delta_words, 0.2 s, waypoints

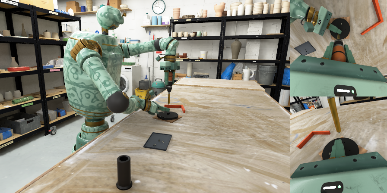R 135 332 1084, 92 27 28, 29 0 -96, 0. L 140 167 1077, 0 100 0, 82 0 57, 32. Base. Camera 385, 0 23 97, 100 0 0

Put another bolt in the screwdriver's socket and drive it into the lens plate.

R right 1 down 8 tipleft 2 L left 3 down 4 near 16 close 10
